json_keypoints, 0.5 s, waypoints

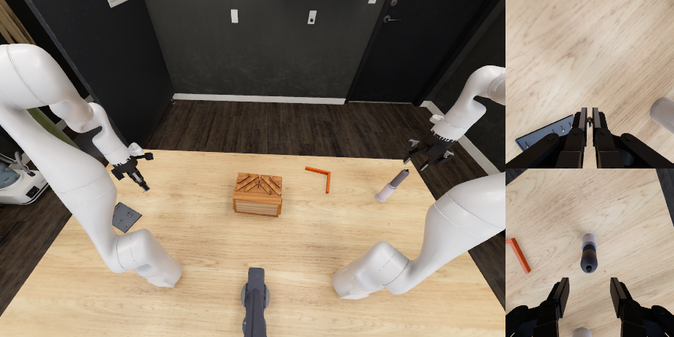R 439 -593 1030, 0 0 -100, -50 -87 0, 50. L 345 479 923, -15 -22 -96, -65 -71 27, 6. Camera -83 4 1581, 64 4 -77, 6 -100 0
{"right": {"points": [438.9, -593.5, 1149.6, 456.0, -562.7, 1029.7, 421.1, -623.2, 1029.5]}, "left": {"points": [362.9, 505.8, 1038.3, 336.6, 469.5, 926.2, 353.4, 488.1, 919.3]}}

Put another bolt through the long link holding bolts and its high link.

{"left": {"points": [423.7, 388.2, 1056.1, 386.2, 322.7, 962.3, 403.6, 327.9, 953.8]}}
